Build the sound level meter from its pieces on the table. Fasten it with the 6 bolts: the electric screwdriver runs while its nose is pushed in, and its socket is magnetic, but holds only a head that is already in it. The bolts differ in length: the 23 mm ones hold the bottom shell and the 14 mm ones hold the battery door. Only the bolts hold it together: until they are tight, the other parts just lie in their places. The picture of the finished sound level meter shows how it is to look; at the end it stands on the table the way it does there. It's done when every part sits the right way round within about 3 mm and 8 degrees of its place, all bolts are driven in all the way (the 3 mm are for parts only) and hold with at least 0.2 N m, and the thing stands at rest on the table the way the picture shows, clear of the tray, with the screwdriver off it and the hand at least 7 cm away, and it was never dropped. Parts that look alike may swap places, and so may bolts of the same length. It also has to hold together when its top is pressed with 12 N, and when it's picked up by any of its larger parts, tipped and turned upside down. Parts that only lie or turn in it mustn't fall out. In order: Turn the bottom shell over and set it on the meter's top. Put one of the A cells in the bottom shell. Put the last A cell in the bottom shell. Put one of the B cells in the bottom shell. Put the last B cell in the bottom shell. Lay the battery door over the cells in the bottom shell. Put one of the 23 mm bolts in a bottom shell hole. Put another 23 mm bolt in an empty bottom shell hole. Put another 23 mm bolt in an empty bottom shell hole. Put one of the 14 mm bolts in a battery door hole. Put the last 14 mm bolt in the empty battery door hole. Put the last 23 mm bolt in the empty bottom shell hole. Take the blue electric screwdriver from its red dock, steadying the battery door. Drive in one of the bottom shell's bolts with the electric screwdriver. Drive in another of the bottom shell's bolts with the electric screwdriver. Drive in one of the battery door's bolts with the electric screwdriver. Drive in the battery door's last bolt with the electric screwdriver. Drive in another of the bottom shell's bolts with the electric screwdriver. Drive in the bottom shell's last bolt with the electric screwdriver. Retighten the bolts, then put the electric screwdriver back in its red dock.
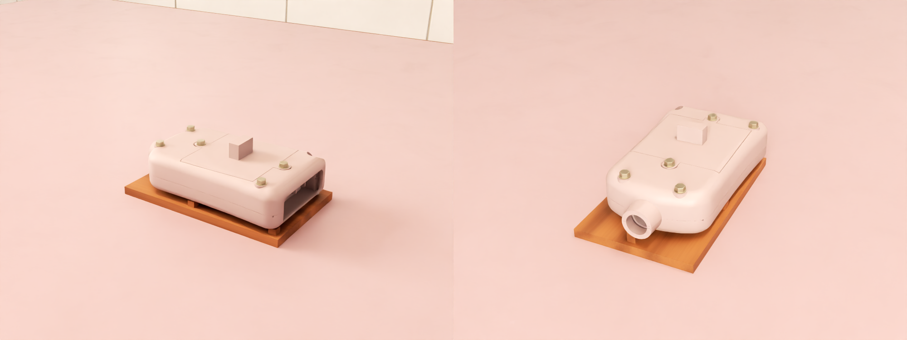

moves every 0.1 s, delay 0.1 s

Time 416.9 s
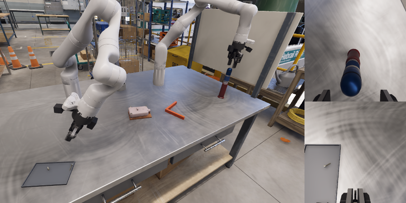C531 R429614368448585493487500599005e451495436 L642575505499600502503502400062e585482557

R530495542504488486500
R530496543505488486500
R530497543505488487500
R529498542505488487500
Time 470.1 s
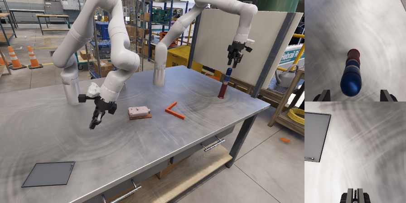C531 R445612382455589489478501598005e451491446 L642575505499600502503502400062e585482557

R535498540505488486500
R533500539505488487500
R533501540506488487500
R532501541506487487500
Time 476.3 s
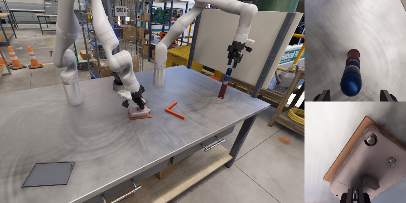C531 R493624440531591529426503568005e430484425 L642575505499600502503502400062e584482557

hold
hold
hold
R500500500500500500514
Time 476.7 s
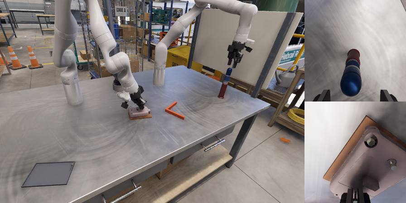C531 R493624440532590530427504568005e429484424 L642575505499600502503502400062e584482557

R500500500500500500506
hold
hold
hold
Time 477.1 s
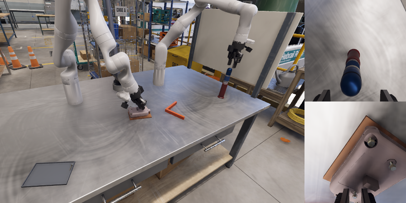C531 R493624440532590530427504568011e429484424 L642575505499600502503502400062e584482557

hold
hold
R500498500
R500495499
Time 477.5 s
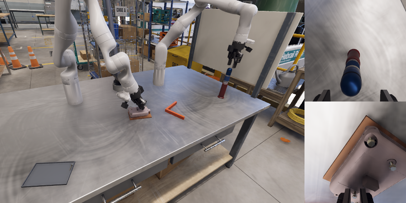C531 R493624440532590530427503568012e429484424 L642575505499600502503502400062e584482557

R500492499
R500491499
R500493500
R500496500
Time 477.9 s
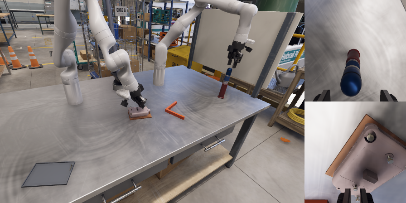C531 R493621440532590530427504568012e427482426 L642575505499600502503502400062e584482557

hold
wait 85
R500499499500500500521
R498495497500501501500
R495492492500502501500
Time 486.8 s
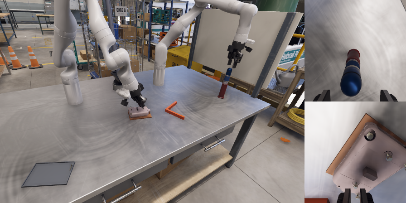C531 R493620440531590530427503568012e427481427 L642575505499600502503502400062e584482557

R489490484499504502500
R483491474497506503500
R478490465496507504500
R473491459496509505500
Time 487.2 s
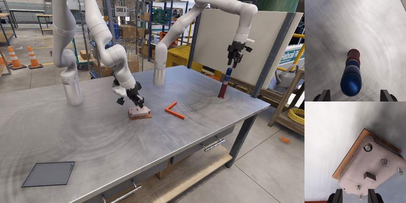C531 R487616431530592525431503573033e422477431 L642575505499600502503502400062e584482557

R471492456496510505500
R470494457496510506500
R470498456496510506500
R471500455496510506500
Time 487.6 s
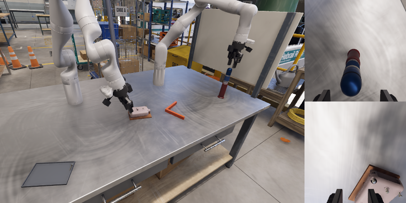C531 R476613416527595517441502581033e418475432 L642575505499600502503502400062e584482557

R471501455497510507500
R471501456497510507500
R468501455497510507500
R467502455497510506500
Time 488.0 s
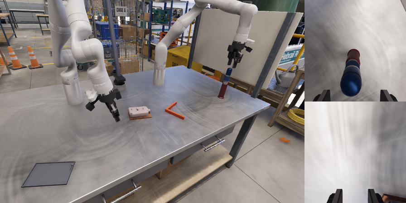C531 R463613397520598509454502589033e417475431 L642575505499600502503502400062e584482557

R468504456497510507500
R469506457498510507500
R470506456498510507500e505512481
R470507454498510507500
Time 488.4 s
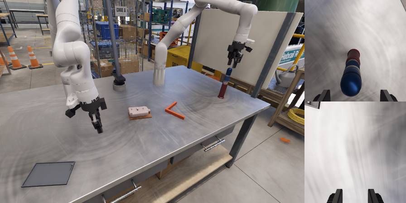C531 R448615375510599503469501595033e418480423 L642575505499600502503502400062e584482557

R472508455498510507500
R472511458499510507500
R473513462499509506500
R477515467499508505500
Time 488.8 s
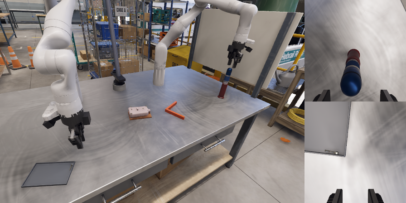C531 R435619357500600500484500599033e422488412 L642575505499600502503502400062e584482557

R483516475499506504500
R490516484499504503500
R494513491499502502500
R496510496
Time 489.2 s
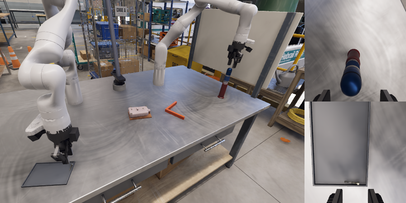C531 R429625348495600500491500600033e424493406 L642575505499600502503502400062e584482557

hold
R500502501
hold
hold
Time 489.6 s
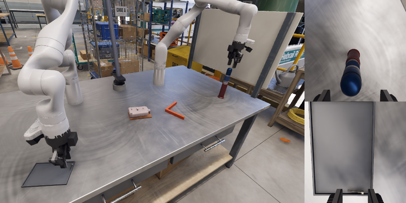C531 R427628347495600500492500600033e424495405 L642575505499600502503502400062e584482557

hold
R500500500500501500500
hold
hold
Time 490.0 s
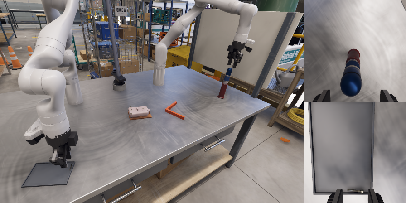C531 R428628347495600499493500600033e424495405 L642575505499600502503502400062e584482557

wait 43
R500502500
R501506500
R501511501
R501512501
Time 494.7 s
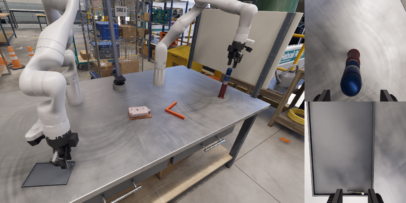C531 R428629347495600500493500600033e425496405 L642575505499600502503502400062e584482557

R501511501
R499509500
R499507500
R499505500
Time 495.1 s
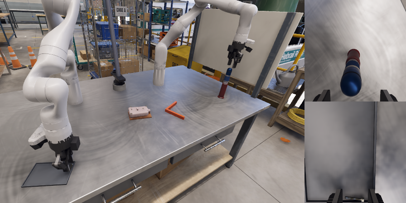C531 R428634347495600500493500600033e426498402 L642575505499600502503502400062e584482557

R500504501
hold
hold
R500502501500500500488
hold
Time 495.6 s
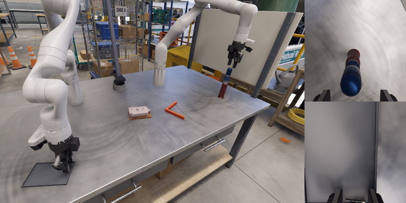C531 R428634347495600499493500600033e426498402 L642575505499600502503502400062e584482557

hold
R500503497
hold
hold
hold
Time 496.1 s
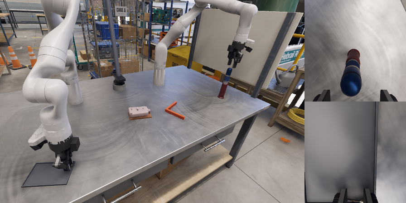C531 R428634347495600499492500600021e425498402 L642575505499600502503502400062e584482557

hold
hold
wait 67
R500502501
R500500501
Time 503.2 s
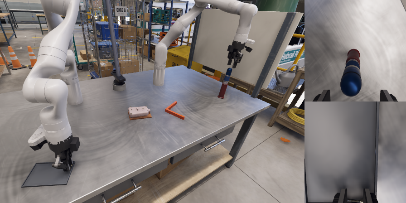C531 R428634347495600499493501600021e425498402 L642575505499600502503502400062e584482557

R500499501
R500498501501500501508
hold
R500500498500500500500
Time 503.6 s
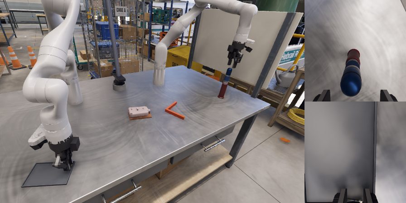C531 R428634347494600500493500600029e426498402 L642575505499600502503502400062e584482557

R500501497
R500500497
R501500498
R500502499
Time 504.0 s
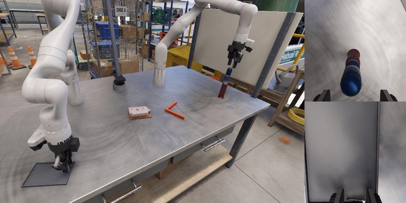C531 R428634346495600500493500600029e426499402 L642575505499600502503502400062e584482557

R500503500
R500503500
R500502500
hold
